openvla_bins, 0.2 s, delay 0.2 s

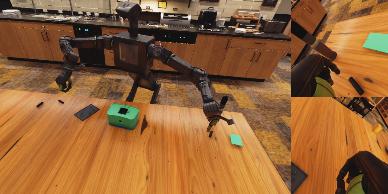R -511 -37 998, -5 80 59, -47 51 -72, 0, tips 15 43 106, 19 51 108, 6 44 69, -10 41 61, -22 40 55. L 403 181 925, -4 80 60, -73 39 -56, 41, tips 15 -8 125, 15 -85 125, 6 -44 74, -10 -40 66, -22 -39 59. Base. Camera 748, 5 -80 -59

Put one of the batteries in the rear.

128 128 128 128 128 128 0 128 128 128 128 128 128 128 128 128 128 128 128 128 128 128 128 130 130 128 125 125 108 128 128 128 128 128 128 128 128 128 128 128 128 128 128 128 128 128 128
